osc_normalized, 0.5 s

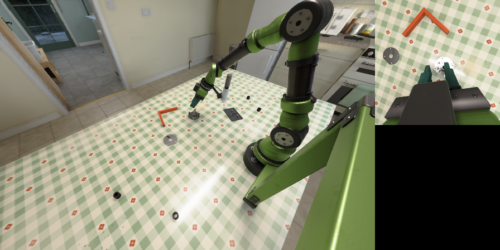R 439 15 111, 36 25 -90, 53 -85 -3, 34. Camera 38 445 547, 50 -47 -73, -69 -73 0

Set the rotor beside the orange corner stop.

[0.030, -0.067, -0.206, -0.004, -0.053, 0.043, 0.27]
